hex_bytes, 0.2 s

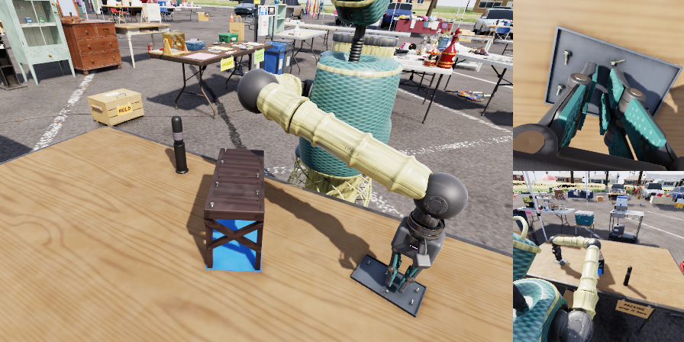R 354 529 414, -2 100 -2, -77 0 64, 14. Base. Camera 564, 3 53 85, 100 -5 0

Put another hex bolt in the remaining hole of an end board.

8127AE81A8047FF7C7D91800800800
